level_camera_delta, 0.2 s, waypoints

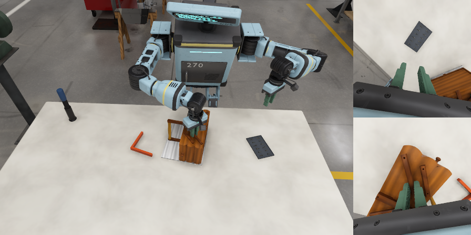R 86 892 759, 0 100 1, -85 0 -53, 11. L 452 771 861, 0 100 -1, -80 0 -61, 28. Base. Camera 1823, 0 71 70, 100 0 0

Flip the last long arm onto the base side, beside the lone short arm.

R500504500499499499497 L499500499500500501500 B500500500
